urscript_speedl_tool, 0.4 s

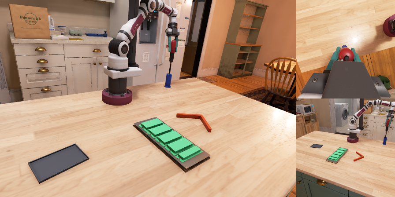R 184 166 1264, 9 93 -34, -97 0 -26, 34. Camera 431, 4 39 92, 100 -9 0

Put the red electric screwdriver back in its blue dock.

speedl(in_tool([-0.037, 0.000, 0.097, 0.00, 0.00, 0.00]), a=5)
rq_move(255)
